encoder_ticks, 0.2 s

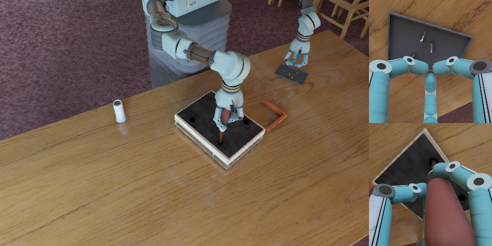R joints 95 33 -93 51 -123 110 -42, 647 -331 201, 4 -1 -100, -91 -42 -3, 19, tips 0 -11 140, 34 -7 143, -7 1 139. L joints 79 47 -92 94 -127 97 -98, 516 285 60, 0 0 -100, -43 -90 0, 9, tips 0 12 133, 11 -6 133, -11 -6 132. Torso joints 334. Base. Camera 1080 -875 1002, -49 40 -77, 62 78 1
3131,2421,987,2629,647,3302,1570,19,0,-11,140,34,-7,143,-7,1,139,2951,2586,1002,3115,598,3148,938,9,0,12,133,11,-6,133,-11,-6,132,334,0,0,2048

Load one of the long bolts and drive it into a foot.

3119,2411,976,2605,651,3312,1555,3,0,-2,134,-10,-7,123,9,-5,127,2951,2584,1002,3114,598,3149,938,9,0,12,132,10,-6,132,-10,-6,132,333,0,0,2048
